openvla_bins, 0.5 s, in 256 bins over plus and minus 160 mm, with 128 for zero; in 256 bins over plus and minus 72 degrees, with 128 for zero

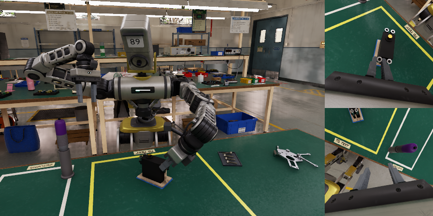R -307 -34 863, 4 100 4, -58 5 -81, 52. L 9 196 722, -53 64 56, 55 -24 80, 13. Base. Camera 1234, -1 -96 -28

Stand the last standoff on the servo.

128 128 128 128 128 128 120 128 130 129 128 128 128 22 128 128 128
